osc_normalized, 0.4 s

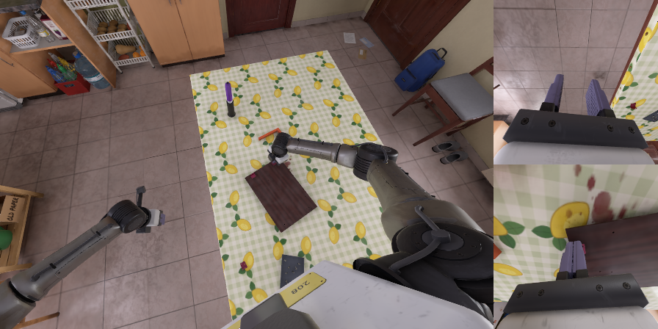R 448 -325 35, 0 0 -100, -100 -7 0, 0. L 419 260 158, 0 -1 -100, -42 -91 0, 40. Base. Camera 209 -27 872, 32 -17 -93, -48 -88 0

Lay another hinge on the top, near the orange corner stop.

[0.000, 0.000, 0.000, 0.000, 0.000, 0.000, 0.49, 0.000, 0.000, 0.000, 0.000, 0.000, 0.000, 0.15, 0.000, 0.000, 0.000]
